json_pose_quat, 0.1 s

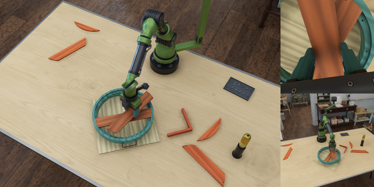R 329 -284 118, 0 0 -100, 85 53 1, 52. Camera 1132 -463 1468, -54 15 -83, 28 96 -1
{"arm": {"position": [0.329, -0.284, 0.118], "rotation": [0.001, 0.484, 0.875, 0.003], "gripper": 0.052}}

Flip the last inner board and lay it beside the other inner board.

{"arm": {"position": [0.323, -0.285, 0.117], "rotation": [0.001, 0.346, 0.938, 0.004], "gripper": 0.039}}
